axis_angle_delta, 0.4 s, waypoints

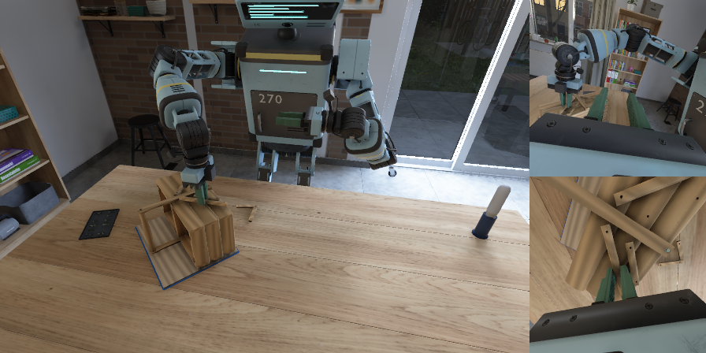R 588 -161 952, 0 0 -100, -100 2 0, 12. L 403 40 1149, 0 -100 -1, -100 0 0, 34. Base. Camera 1213 162 1468, -82 -18 -54, -21 98 0

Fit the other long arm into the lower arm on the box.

right position: 0.5 0.0 -0.7; rotation: -0.96 -0.27 -0.01 0.7; gripper: 0.9
left position: 0.0 0.0 0.0
